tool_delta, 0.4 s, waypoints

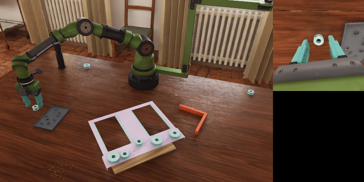R -495 687 863, 0 100 0, 99 0 -17, 53. Camera 1478, -1 58 81, 100 1 0

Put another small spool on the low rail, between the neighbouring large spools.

R500500516500500501500
